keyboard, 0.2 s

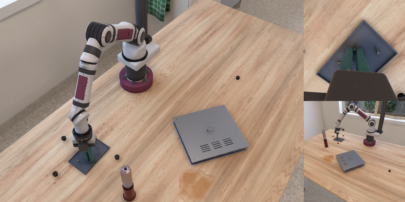R -241 970 492, 0 99 -16, -100 0 -3, 6. Camera 986, 1 77 63, 100 -1 0

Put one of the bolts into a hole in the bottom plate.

> d7 r13 w2 i1 e1 l1 x6
